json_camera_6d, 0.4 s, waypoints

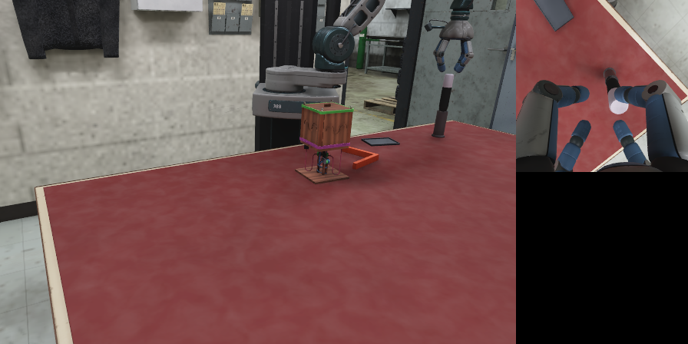R 700 -383 1442, -2 93 35, 89 -14 43, 56, tips 0 -38 158, 37 0 157, 0 38 158, -37 0 157. Base. Camera 1169, 2 -93 -36
{"arm": {"position": [0.700, -0.383, 1.442], "rotation": [-0.449, -0.327, 0.832, 0.893, -0.139, 0.428], "gripper": 0.056, "thumb": [0.000, -0.038, 0.158], "index": [0.037, 0.000, 0.157], "middle": [0.000, 0.038, 0.158], "ring": [-0.037, 0.000, 0.157]}, "base": [0.000, 0.000, 0.000]}

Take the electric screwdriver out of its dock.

{"arm": {"position": [0.716, -0.388, 1.465], "rotation": [-0.502, -0.311, 0.807, 0.865, -0.166, 0.474], "gripper": 0.056, "thumb": [0.000, -0.038, 0.157], "index": [0.037, 0.000, 0.157], "middle": [0.000, 0.037, 0.157], "ring": [-0.038, 0.000, 0.157]}, "base": [0.000, 0.000, 0.000]}
